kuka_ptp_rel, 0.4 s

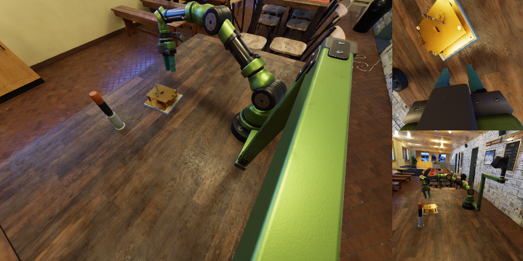R joints 15 56 8 48 -31 114 -120, 513 -57 118, -25 28 -93, 91 -25 -32, 44. Camera 19 441 534, 30 -46 -83, -84 -55 0

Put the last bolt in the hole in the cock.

PTP_REL {A1 5.40, A2 -2.28, A3 -3.76, A4 6.20, A5 2.78, A6 -2.67, A7 8.99}
